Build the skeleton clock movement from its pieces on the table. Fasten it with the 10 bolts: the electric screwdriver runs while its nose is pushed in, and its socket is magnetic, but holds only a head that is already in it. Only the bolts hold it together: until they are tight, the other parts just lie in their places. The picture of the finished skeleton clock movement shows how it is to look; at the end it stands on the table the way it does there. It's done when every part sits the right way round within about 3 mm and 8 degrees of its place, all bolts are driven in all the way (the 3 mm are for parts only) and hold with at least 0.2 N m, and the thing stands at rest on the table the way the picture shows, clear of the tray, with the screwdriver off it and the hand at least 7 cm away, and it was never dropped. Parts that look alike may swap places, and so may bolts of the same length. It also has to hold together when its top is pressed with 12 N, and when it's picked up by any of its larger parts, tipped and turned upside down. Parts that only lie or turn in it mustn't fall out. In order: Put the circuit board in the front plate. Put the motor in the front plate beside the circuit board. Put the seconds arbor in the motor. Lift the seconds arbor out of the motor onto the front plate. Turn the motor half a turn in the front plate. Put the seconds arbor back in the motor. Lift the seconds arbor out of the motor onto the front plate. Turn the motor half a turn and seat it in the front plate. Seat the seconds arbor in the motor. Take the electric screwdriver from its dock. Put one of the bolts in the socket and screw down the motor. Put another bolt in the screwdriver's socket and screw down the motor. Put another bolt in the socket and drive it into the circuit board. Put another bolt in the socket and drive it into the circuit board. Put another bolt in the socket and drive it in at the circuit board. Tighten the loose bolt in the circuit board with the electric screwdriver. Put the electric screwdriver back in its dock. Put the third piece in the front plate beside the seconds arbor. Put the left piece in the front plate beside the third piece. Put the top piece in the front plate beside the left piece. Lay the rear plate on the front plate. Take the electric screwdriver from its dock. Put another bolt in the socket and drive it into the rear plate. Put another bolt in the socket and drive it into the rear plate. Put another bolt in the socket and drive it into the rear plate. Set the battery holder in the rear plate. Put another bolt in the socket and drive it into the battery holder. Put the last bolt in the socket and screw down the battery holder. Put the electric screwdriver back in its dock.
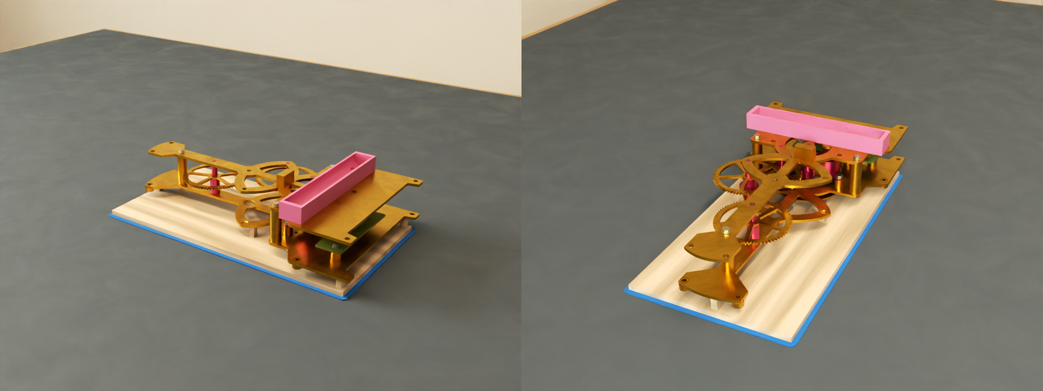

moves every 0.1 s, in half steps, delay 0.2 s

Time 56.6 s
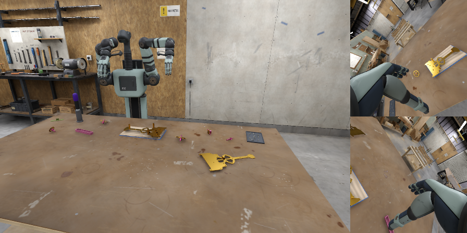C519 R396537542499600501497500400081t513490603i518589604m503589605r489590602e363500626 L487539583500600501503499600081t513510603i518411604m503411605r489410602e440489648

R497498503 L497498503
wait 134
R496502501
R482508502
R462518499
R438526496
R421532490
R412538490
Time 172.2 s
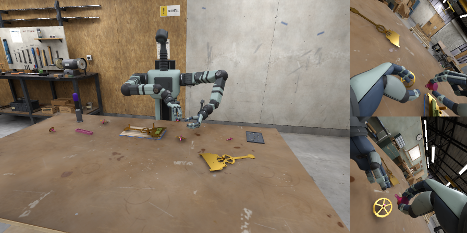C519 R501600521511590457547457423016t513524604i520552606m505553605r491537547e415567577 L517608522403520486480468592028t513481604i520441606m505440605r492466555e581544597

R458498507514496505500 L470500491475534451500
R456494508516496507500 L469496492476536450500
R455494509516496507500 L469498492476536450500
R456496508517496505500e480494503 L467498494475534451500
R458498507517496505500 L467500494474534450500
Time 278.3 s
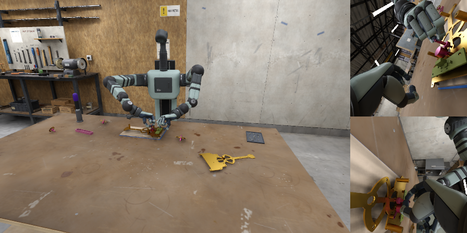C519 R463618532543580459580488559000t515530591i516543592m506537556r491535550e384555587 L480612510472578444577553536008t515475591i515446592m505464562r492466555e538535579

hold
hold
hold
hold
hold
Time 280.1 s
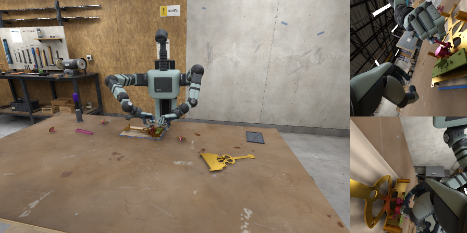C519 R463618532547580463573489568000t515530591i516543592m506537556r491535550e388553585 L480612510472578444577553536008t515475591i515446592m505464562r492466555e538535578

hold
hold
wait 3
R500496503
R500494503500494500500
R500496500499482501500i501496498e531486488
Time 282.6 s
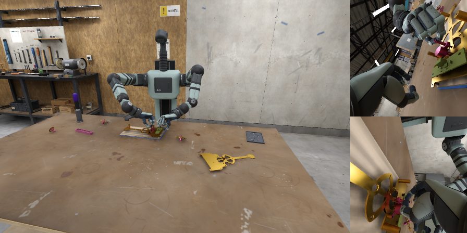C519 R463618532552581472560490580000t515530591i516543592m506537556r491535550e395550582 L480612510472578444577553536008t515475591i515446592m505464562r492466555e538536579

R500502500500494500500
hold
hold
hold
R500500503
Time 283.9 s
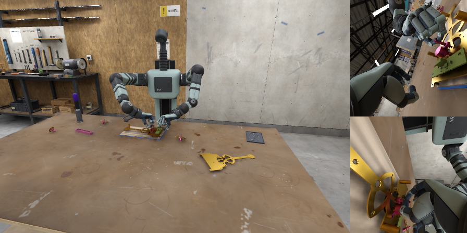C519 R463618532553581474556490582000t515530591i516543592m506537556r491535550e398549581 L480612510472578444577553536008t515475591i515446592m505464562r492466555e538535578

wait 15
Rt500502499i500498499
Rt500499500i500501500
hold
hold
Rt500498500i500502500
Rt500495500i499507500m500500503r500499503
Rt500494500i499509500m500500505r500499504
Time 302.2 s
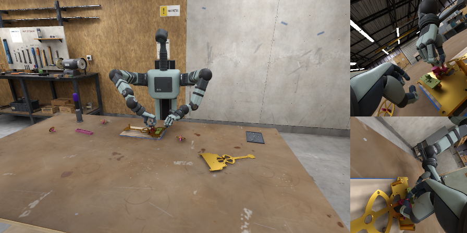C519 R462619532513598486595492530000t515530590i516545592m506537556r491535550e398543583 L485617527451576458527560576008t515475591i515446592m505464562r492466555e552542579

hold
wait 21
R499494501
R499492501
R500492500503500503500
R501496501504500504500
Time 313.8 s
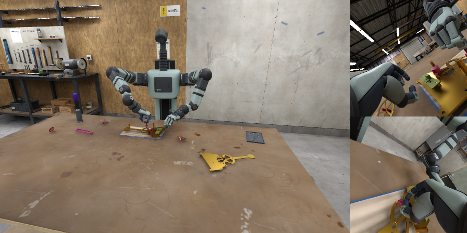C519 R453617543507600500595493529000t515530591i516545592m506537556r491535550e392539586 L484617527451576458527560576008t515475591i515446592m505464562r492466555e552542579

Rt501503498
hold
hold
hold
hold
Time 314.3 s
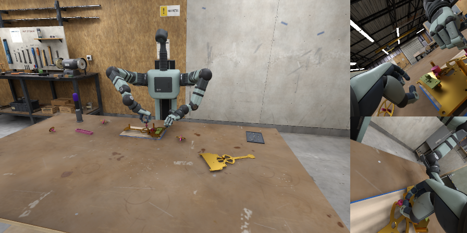C519 R453616543507600500596494529000t515530590i516545592m506537556r491535550e392539586 L484617527451576458527560576008t515475591i515446592m505464562r492466555e552542579

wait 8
Rt500503499
R503498503
R504498504
R504498504
hold
hold
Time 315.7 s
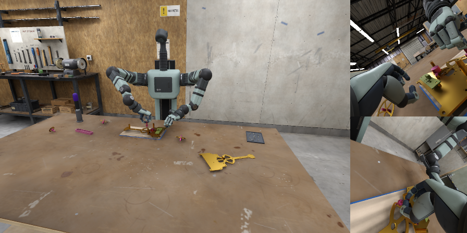C519 R454616543507600500596494529000t515530591i516545592m506537556r491535550e392539586 L484617527451576458527560576008t515475591i515446592m505464562r492466555e552542579

R500500503
R499502501
R499504501
hold
hold
hold
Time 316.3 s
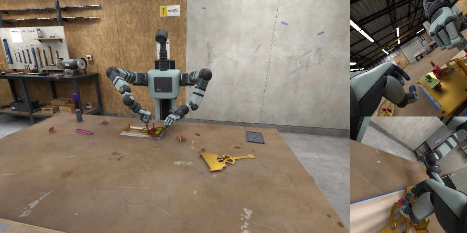C519 R454617543507600500595493529000t515530590i516545592m506537556r491535550e392539586 L484617527451576458527560576008t515475591i515446592m505464562r492466555e552542579

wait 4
Rt501503499
hold
hold
R500496503
R500494503
hold
hold
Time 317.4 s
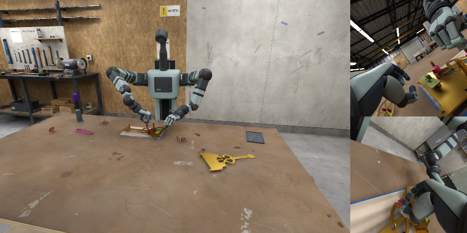C519 R454616543507600500596494529000t515530591i516544592m506537556r491535550e392539586 L484617527451576458527559576008t515475591i515446592m505464562r492466555e552542579

hold
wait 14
R500500500
R500500497
R500500500
hold
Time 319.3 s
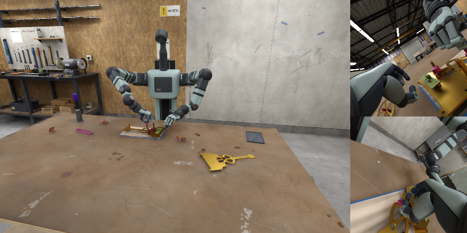C519 R454616543507600500596493529000t515530591i516544592m506537556r491535550e392539586 L484617527451576458527560576008t515475591i515446592m505464562r492466555e552542579

R500500503
hold
R500502503
R500502503
hold
hold
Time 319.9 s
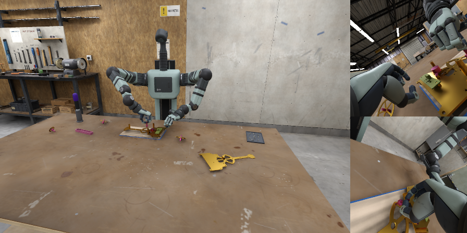C519 R454617543507600500596494529000t515530591i516544592m506537556r491535550e392539586 L484617527451576458527560576008t515475591i515446592m505464562r492466555e552542579

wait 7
R500500503
R500502503499500499500
R500502503
R500504503496500499500
R499504504496500499500
R499506504496500499500
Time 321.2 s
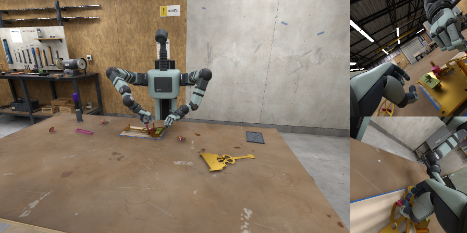C519 R454618543508600498595493529000t515530591i516544592m506537556r491535550e391540586 L484617527451576458527560576008t515475591i515446592m505464562r492466555e552542579

R499506504
R500506503499500499500
R499502501499500499500
R499500501499500499500
hold
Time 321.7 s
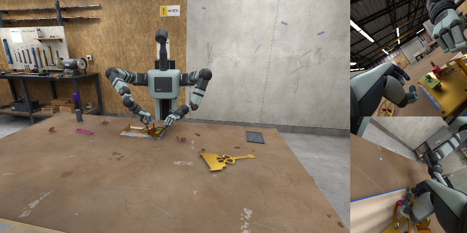C519 R453619543509600496595493529000t515530591i516544592m506537556r491535550e390540587 L484617527451576458527560576008t515475591i515446592m505464562r492466555e552542579

hold
R501498501
hold
hold
hold
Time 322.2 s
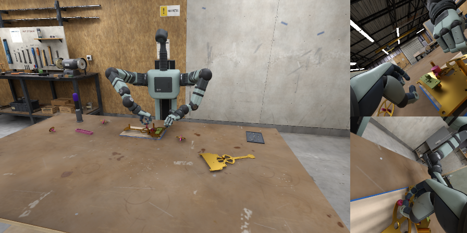C519 R453619543509599496595492529000t515530591i516544592m506537556r491535550e390540587 L484617527451576458527560576008t515475591i515446592m505464562r492466555e552542579

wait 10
Rt500502499i500498499
Rt500501500i500499500
Rt500499500i500501500
hold
Rt500499500i500501500
Rt500498500i500501500
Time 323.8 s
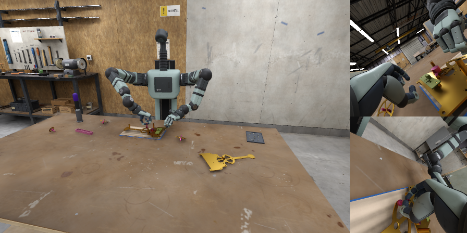C519 R453619543509599496595492529000t515529591i516545592m506537556r491535550e390540587 L484617527451576458527560576008t515475591i515446592m505464562r492466555e552542579

Rt500496500i500504500
Rt500496500i499507500m500500503r500499502
Rt500498500m500500504r500499504
Rt500501500m500500505r500499504
Rr500500503
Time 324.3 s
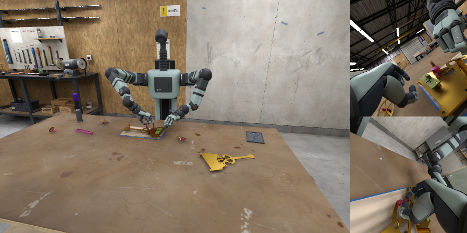C519 R453619543509599496595492529006t515525591i516551592m506536558r491534551e390540587 L484617527451576458527560576008t515475591i515446592m505464562r492466555e552542579

Rr500500502
hold
Rr500500501
hold
R500496503
R500486503m499500501
R501472501
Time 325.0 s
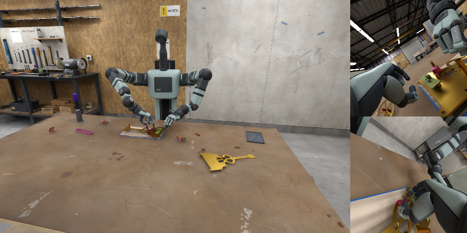C519 R453619543509599496595492529006t515526591i515553592m506537562r491534555e390540587 L484617527451576458527560576008t515475591i515446592m505464562r492466555e552542579

R501458501
R500450503
R500454503i500499499
R501466501
R501482501
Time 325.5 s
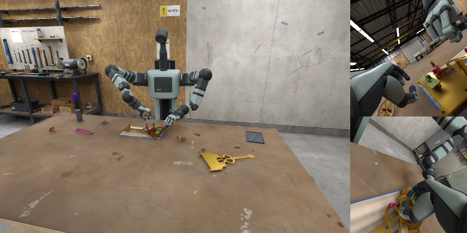C519 R454609543509599496595493529006t515526591i515553592m505536563r491534555e389535589 L484617527451576458527560576008t515475591i515446592m505464562r492466555e552542579

R499494501
R499498501
hold
hold
hold
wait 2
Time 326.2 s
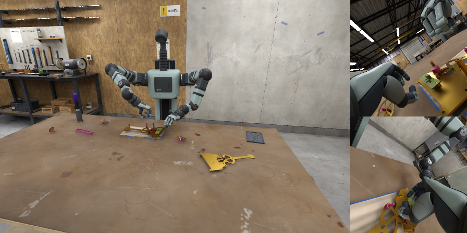C519 R454607543509599496595492529005t515526591i515552591m505536563r491534555e389534590 L484617527451576458527560576008t515475591i515446592m505464562r492466555e552542579

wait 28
L500494503
L500482503
L501470501
L501464501
L500462503
L500470503
L501480501
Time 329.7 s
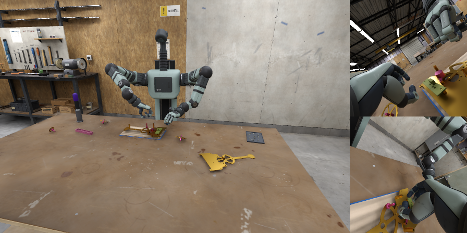C519 R454607543509599496595492529005t515526591i515552591m505536563r491534555e389534590 L485611527451576458526560576008t515475591i515446592m505464562r492466555e553535582

L501490501
hold
hold
hold
hold
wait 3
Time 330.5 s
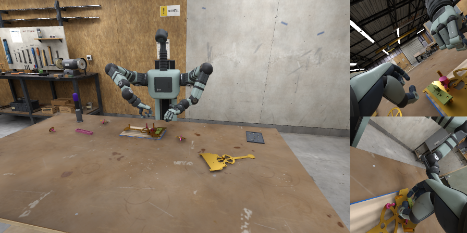C519 R454607543509599496595492529005t515526591i515552591m505536563r491534555e389534590 L485607527451576458526560576008t515475591i515446592m505464562r492466555e553533583

hold
B500501500
B501507500
B503519500
B506533500
B508546500
B509555500
B510559500
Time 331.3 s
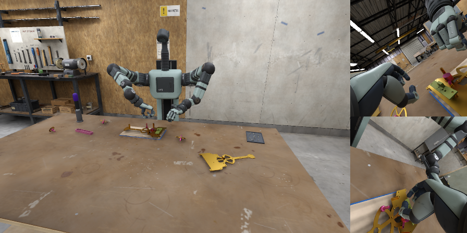C519 R463607541510599496595492529005t515526591i515552591m505536563r491534555e403534587 L494607525451576458527559576008t515475591i515446592m505464562r492466555e566533581

B510560500
B510559500
B509553499
B508543500
L496498501500500500500 B506532500
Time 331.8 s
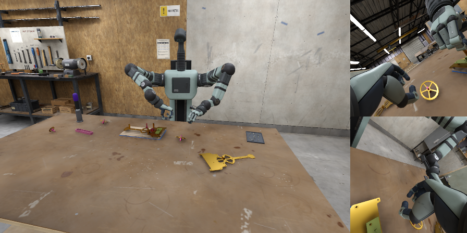C519 R495607535509600496595493529005t515526591i515552591m505536563r491534555e433534581 L526607519450576458526560576008t515475591i515446592m505464562r492466555e597533574

B503519500
hold
hold
hold
hold
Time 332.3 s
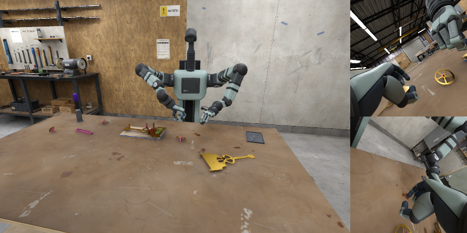C519 R507607533509600496595493529005t515526591i515552591m505536563r491534555e442534579 L538607516450576458526560576008t515475591i515446592m505464562r492466555e606533572

hold
hold
hold
hold
hold
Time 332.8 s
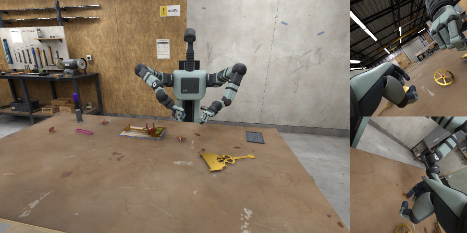C519 R507607532509600496595493529005t515526591i515552591m505536563r491534555e443534579 L538607516450576458526559576008t515475591i515446592m505464562r492466555e606533573

L500498503
hold
Ri500501501
Rt500496504i499506506m500500505
Rt500485512i498518513m499506522
Rt499474513i503529512m499528538
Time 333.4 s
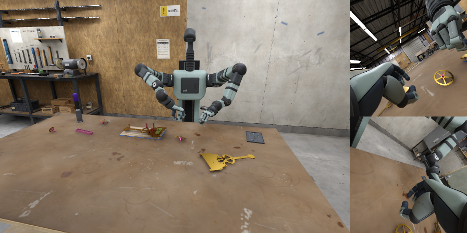C519 R507607533509599496595492529007t515526592i515554594m505536564r491534555e443534579 L538607516450576458526560576008t515475591i515446592m505464562r492466555e606533573

Rt499471508i505528505m499547535
Rt499477501m500541518
Rt499488499i503507499m502528504
Rm502513500
hold
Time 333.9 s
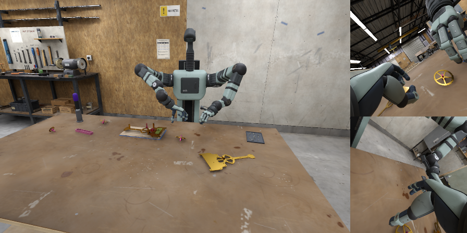C519 R507607533509599496595492529081t514491604i519589604m504584606r491534555e443534579 L538607516450576458526560576008t515475591i515446592m505464562r492466555e606533573

hold
hold
Rt499505501i501499500m500499499
R492498500500490500500t499508501i501496500m500495499
R479500499499478501500t499511501i500493500m500492500
R467498496497462503500t500511500i500493499m500490500
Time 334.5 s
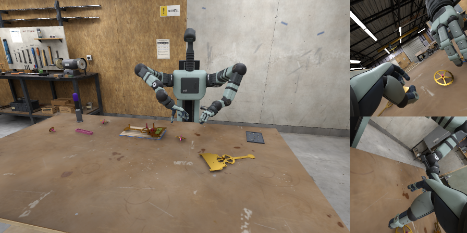C519 R506607533509600496595492532079t513495604i520583606m505588605r491534555e443534579 L538607516450576458526560576008t515475591i515446592m505464562r492466555e606533573

R457496495499450504500t500511500i500494499m500490501
R449498493499442504500t500510500i500494499m500489500 L501500501
R443498493497438506500t500511500i500492500m500489500
R442498491497434506500t500505500i500490500m500489500
R442498491497434506500t500504500i500489500m500490500
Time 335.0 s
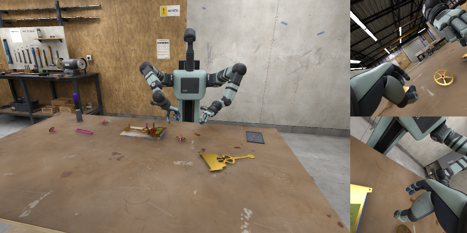C519 R492607530507600498566497575045t512513605i520570605m505570605r491534555e456530575 L538607516450576458526559576008t515475591i515446592m505464562r492466555e606533573

R443498493499436504500t500503500i500495500m500495500
R446498495499436504500i500496500m500496500e541516486
R445498497497436506500t500500499i500499500m500499500
R442500497497436506500t500504499i500496499m500496499r500500499e527522490
R443498495497434506500t500505499i500496499r500500497e520528488
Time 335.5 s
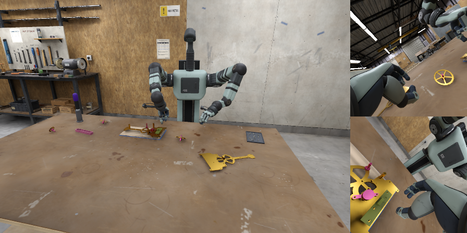C519 R478606529504600500517499598034t513516604i520562605m505562605r491534555e469531572 L538607516450576458526559576008t515475591i515446592m505464562r492466555e606533572

R443498495497436506500
R455508498497448503500t500499501i500502501m500502501r500500501e514522491
R469520501499464501500
R482528499499482501500
R493528499r500500501
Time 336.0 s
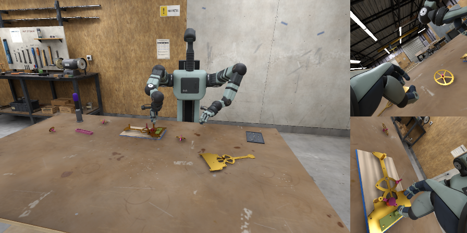C519 R464609527500600499466501594031t512518605i520561606m505561605r491534555e474536570 L538607516450576458526560576008t515475591i515446592m505464562r492466555e606533573

R499520501500498500500
hold
hold
hold
hold
hold
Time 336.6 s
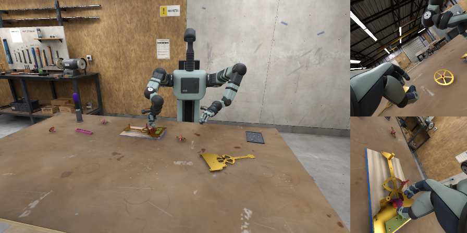C519 R464613527500600499464501593032t512517605i520561606m505561606r491534555e474539569 L538607516450576458526560576008t515475591i515446592m505464562r492466555e606533573

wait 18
R500500503
R500506503501500501500
R500512503
R500520503503500500500
R500524503
R499524504501500501500
R499518501
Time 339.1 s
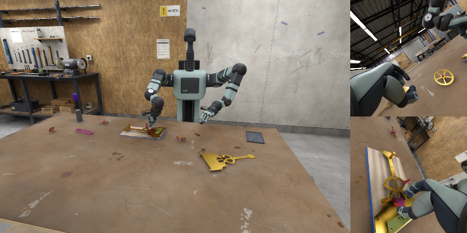C519 R464616527500600501464499593032t512517605i520561606m505561606r491534555e474543568 L538607516450576458526560576008t515475591i515446592m505464562r492466555e606533573

R500510503
hold
hold
hold
hold
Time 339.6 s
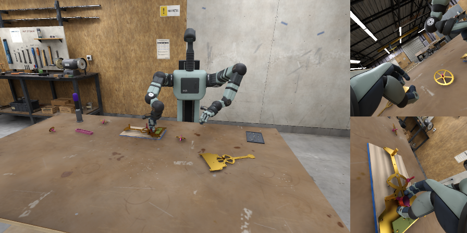C519 R464620527499600501464499593032t512517605i520561606m505561606r491534555e474545567 L538607516450576458526560576008t515475591i515446592m505464562r492466555e606533573

R500496503
R501494501
R500496503499500499500
hold
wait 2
Rt500502500i500498500m500498500
